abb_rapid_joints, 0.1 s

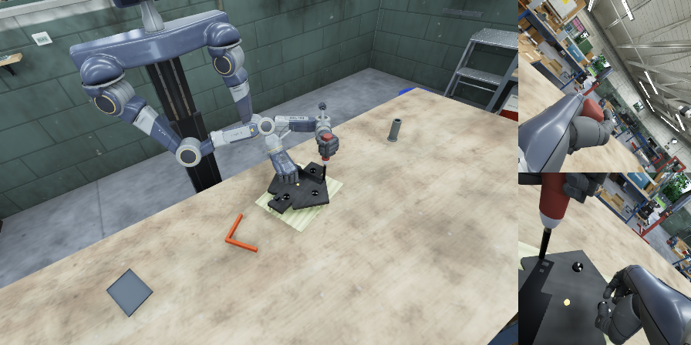R joints -52 43 -21 53 -20 -81 70, 423 233 113, 0 0 -100, 100 0 0, 1, tips 18 35 107, 18 59 108, 6 44 74, -10 40 66, -21 39 59. L joints 42 15 10 71 97 -89 -7, 477 320 264, 27 -96 9, -95 -28 -13, 0, tips 36 -65 102, 20 -35 72, 5 -34 72, -9 -29 68, -20 -28 66. Torso joints 650. Base. Camera 1006 -148 829, -67 30 -68, 50 86 -12
T_ROB_R: MoveAbsJ [-51.9,43.3,-21.0,53.2,-20.4,-80.8,70.4], vmax, fine, tool0;
T_ROB_R: g_MoveTo 1.2;
T_ROB_R: Set_thumb [17.7,34.9,106.6];
T_ROB_R: Set_index [18.5,58.7,107.9];
T_ROB_R: Set_middle [6.0,43.6,74.3];
T_ROB_R: Set_ring [-9.7,40.2,66.1];
T_ROB_R: Set_little [-21.5,39.4,59.2];
T_ROB_L: MoveAbsJ [42.2,15.4,9.9,71.3,96.6,-89.2,-6.8], vmax, fine, tool0;
T_ROB_L: g_MoveTo 0.0;
T_ROB_L: Set_thumb [36.3,-65.1,102.1];
T_ROB_L: Set_index [19.6,-35.0,72.0];
T_ROB_L: Set_middle [5.5,-33.8,71.5];
T_ROB_L: Set_ring [-8.5,-29.4,68.0];
T_ROB_L: Set_little [-19.8,-28.4,66.4];
Set_torso [649.7];
Set_base [0.0,0.0,0.0];

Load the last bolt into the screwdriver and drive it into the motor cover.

T_ROB_R: MoveAbsJ [-52.0,43.4,-20.9,53.0,-20.3,-80.7,70.4], vmax, fine, tool0;
T_ROB_R: g_MoveTo 1.0;
T_ROB_R: Set_thumb [17.9,35.5,106.9];
T_ROB_R: Set_index [18.5,58.4,108.0];
T_ROB_R: Set_middle [5.8,43.5,73.5];
T_ROB_R: Set_ring [-9.6,40.2,65.6];
T_ROB_R: Set_little [-21.4,39.4,59.3];
T_ROB_L: MoveAbsJ [42.1,15.4,9.9,70.1,96.9,-89.3,-7.5], vmax, fine, tool0;
T_ROB_L: Set_thumb [33.4,-73.9,96.5];
T_ROB_L: Set_index [20.7,-42.9,53.4];
T_ROB_L: Set_middle [4.5,-44.7,54.5];
T_ROB_L: Set_ring [-10.2,-42.3,50.4];
T_ROB_L: Set_little [-21.5,-39.3,48.4];
Set_base [0.0,-0.1,0.0];
